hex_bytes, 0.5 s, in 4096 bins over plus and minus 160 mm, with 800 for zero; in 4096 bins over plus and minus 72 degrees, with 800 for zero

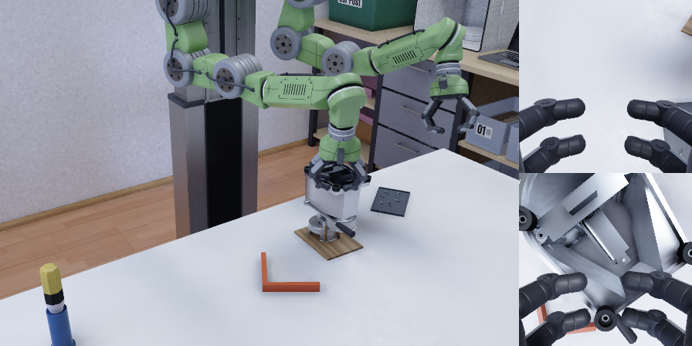R 192 642 1211, 2 98 20, 100 0 -9, 28, tips 18 -22 131, 18 22 131, -18 22 131, -18 -22 131. L 499 568 1363, 5 89 -44, -86 26 43, 34, tips 18 25 131, 18 -25 130, -18 -25 130, -18 25 130. Base. Camera 1597, 1 45 89, 100 -1 0

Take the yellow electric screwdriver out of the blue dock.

7977BA6C47F87F47FEC408007EC80080081F8058008237FF8007E57FF800800800800800800BA6800800800800800800800800800800800800800800800
